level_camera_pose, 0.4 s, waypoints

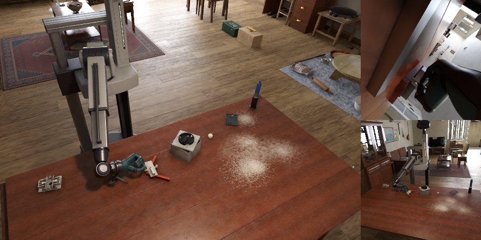R -141 1111 881, 97 17 -14, 11 16 98, 0, tips 18 41 104, 20 53 103, 7 33 75, -8 29 68, -18 31 61. Base. Camera 1919, 2 66 75, 100 -3 0
R465778470597517486511516598000t500500500i500500500m500500500r500500500l500500500 B500500500

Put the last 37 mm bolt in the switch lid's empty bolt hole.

R465779470596527488510510599000t500502499i501497498r500500499l501500501
